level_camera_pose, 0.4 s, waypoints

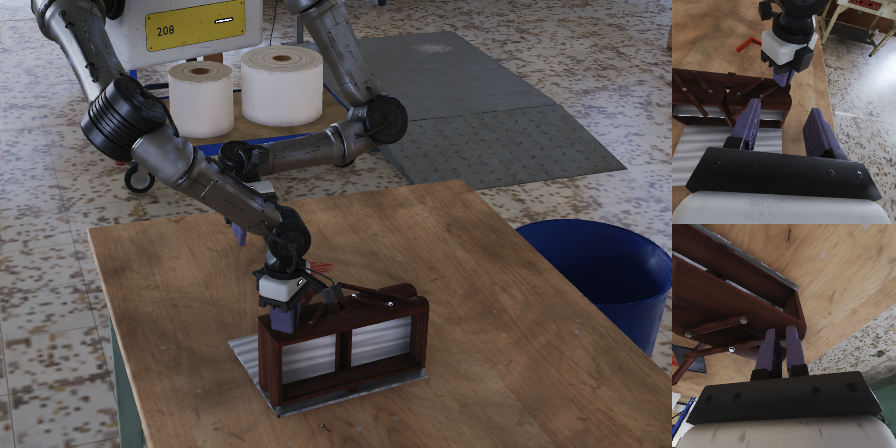R -66 991 1526, 0 100 0, -41 0 -91, 10. L -120 900 1681, 31 36 -88, -94 0 -34, 54. Base. Camera 1174, 1 46 89, 100 -2 0
R484748631500600500459500409010 L470725670531536412406500466054 B500500500

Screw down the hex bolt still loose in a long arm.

R483748631500600500504500400000
